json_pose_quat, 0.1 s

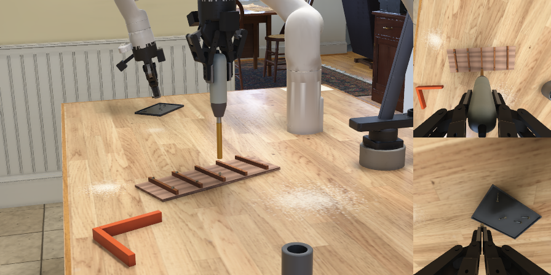R 417 -659 79, -21 4 -98, -16 -99 -1, 2. L 381 15 243, 0 0 -100, -94 -34 0, 36. Camera 678 1230 450, -21 -94 -27, -97 22 -3
{"right": {"position": [0.417, -0.659, 0.079], "rotation": [0.012, -0.991, 0.081, 0.105], "gripper": 0.002}, "left": {"position": [0.381, 0.015, 0.243], "rotation": [0.001, -0.820, 0.573, -0.001], "gripper": 0.036}}

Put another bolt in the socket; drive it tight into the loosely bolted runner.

{"right": {"position": [0.419, -0.634, 0.083], "rotation": [0.003, -0.997, 0.014, 0.072], "gripper": 0.000}, "left": {"position": [0.381, 0.015, 0.244], "gripper": 0.026}}
